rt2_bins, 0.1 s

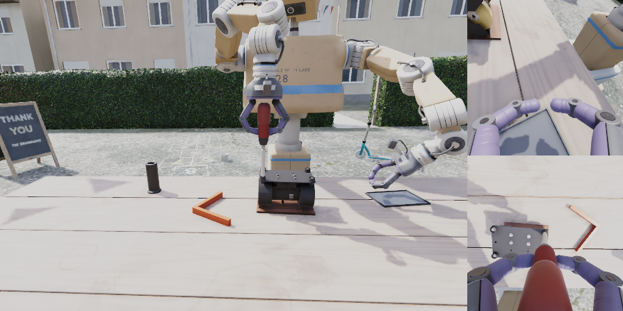R 507 -137 228, 4 -1 -100, 0 -100 1, 23, tips 0 -20 130, 0 19 129. L 389 208 54, -39 -65 -66, -92 27 27, 12, tips 0 15 130, 0 -14 130. Base. Camera 1160 -163 366, -96 -8 -28, -8 100 -2

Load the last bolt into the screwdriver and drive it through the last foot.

0 128 128 127 128 128 128 240 128 128 128 128 128 128 128 128 128 128 128 128 230 128 128 128 128 128 128 128 128 128
